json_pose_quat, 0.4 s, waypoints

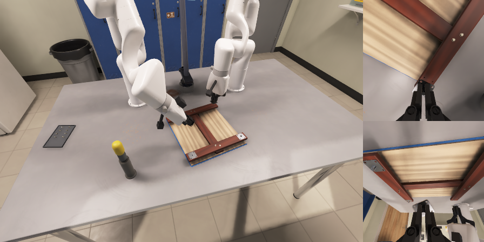R 433 -101 142, -5 63 -77, -100 -8 0, 6. L 256 97 94, 0 -7 -100, -73 -68 4, 5. Camera 940 -231 658, -69 14 -71, 22 98 -2
{"right": {"position": [0.433, -0.101, 0.142], "rotation": [0.228, -0.693, 0.638, 0.247], "gripper": 0.006}, "left": {"position": [0.256, 0.097, 0.094], "rotation": [0.030, 0.916, -0.401, 0.014], "gripper": 0.005}}

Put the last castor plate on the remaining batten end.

{"right": {"position": [0.382, -0.121, 0.127], "rotation": [0.174, -0.845, 0.487, 0.135], "gripper": 0.000}, "left": {"position": [0.242, 0.099, 0.068], "rotation": [0.003, 0.909, -0.417, 0.000], "gripper": 0.000}}
